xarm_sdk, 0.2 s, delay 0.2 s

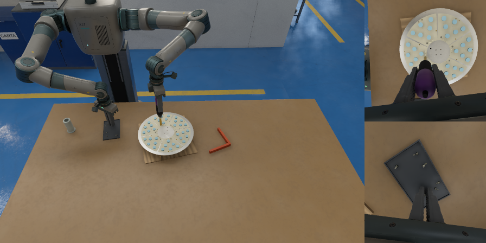R 504 78 18, 0 0 -100, -52 -85 0, 6. L 562 375 201, 0 -1 -100, 96 28 0, 35. Base. Camera 1496 467 1109, -67 2 -74, 3 100 0
right.set_servo_cartesian([503.7, 77.6, 18.3, -179.9, 0.0, -31.5])
right.set_gripper_position(42)
left.set_servo_cartesian([561.5, 375.4, 201.4, -179.9, 0.4, 106.0])
left.set_gripper_position(234)
base.move(0.0, 0.0, 0.0)

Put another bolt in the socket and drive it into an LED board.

right.set_servo_cartesian([506.2, 76.4, 14.6, -180.0, 0.0, -31.4])
right.set_gripper_position(135)
left.set_servo_cartesian([561.4, 375.4, 202.0, -179.9, 0.4, 106.0])
left.set_gripper_position(0)
base.move(0.0, 0.1, 0.0)
